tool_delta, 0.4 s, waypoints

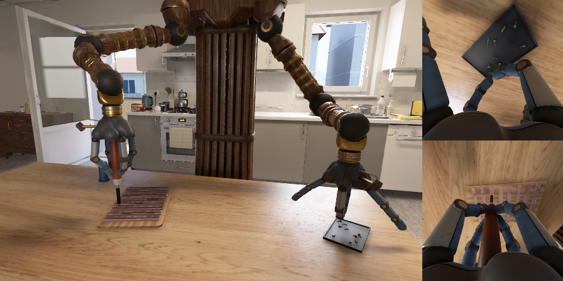R -309 255 757, 2 100 0, 73 -1 69, 22, tips 0 -25 177, 20 -1 178, 2 17 178, -20 3 177. L 412 376 685, 0 100 0, -60 0 -80, 5, tips 0 12 163, 146 0 157, 0 -12 163, -146 0 157. Base. Camera 408, 0 20 98, 100 -1 0

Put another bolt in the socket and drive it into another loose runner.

R504498509499499500486t500528483i459501469m502462471r538496471 L510502523499508503501t500500500i501500500m500500500r500500500 B500500500
